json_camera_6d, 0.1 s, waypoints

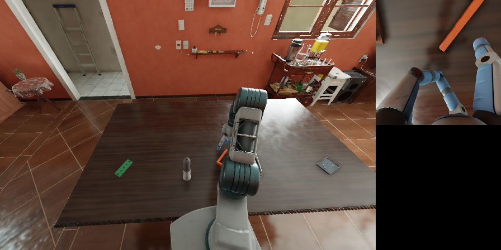R 277 107 979, 0 71 71, -68 -52 52, 0, tips 0 -9 157, 97 0 156, 0 8 157, -98 0 156. Base. Head -11 44. Camera 807, 0 -72 -70
{"arm": {"position": [0.277, 0.107, 0.979], "rotation": [-0.736, 0.480, -0.478, -0.677, -0.518, 0.523], "gripper": 0.000, "thumb": [0.000, -0.009, 0.157], "index": [0.097, 0.000, 0.156], "middle": [0.000, 0.008, 0.157], "ring": [-0.098, 0.000, 0.156]}, "base": [0.000, 0.000, 0.000], "head": [-0.187, 0.771]}

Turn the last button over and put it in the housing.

{"arm": {"position": [0.304, 0.105, 0.948], "rotation": [-0.726, 0.485, -0.487, -0.687, -0.509, 0.518], "gripper": 0.000, "thumb": [0.000, -0.002, 0.154], "index": [0.098, 0.000, 0.155], "middle": [0.000, -0.004, 0.151], "ring": [-0.098, 0.000, 0.156]}, "base": [0.000, 0.000, 0.000], "head": [-0.187, 0.771]}
